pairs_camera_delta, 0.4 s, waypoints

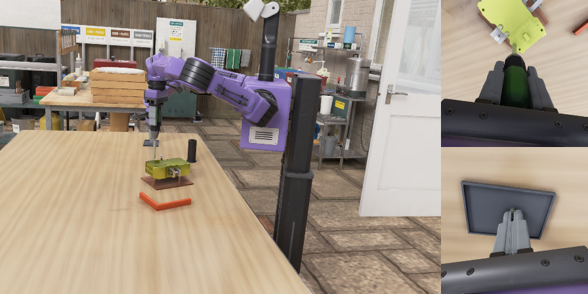R -357 -35 2174, -3 96 27, -41 -26 88, 2. L -246 -98 1571, -8 96 26, -32 22 -92, 32. Base. Camera 1320, 7 -96 -25

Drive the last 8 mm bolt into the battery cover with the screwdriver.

R: position x=-1 y=+0 z=+0 rotation rx=+0.0 ry=+0.1 rz=-0.2 grip=+2 | L: position x=-1 y=+4 z=+0 rotation rx=-0.4 ry=-0.1 rz=+0.0 grip=-6 | base forward=+0 left=+0 turn_left=+0.0
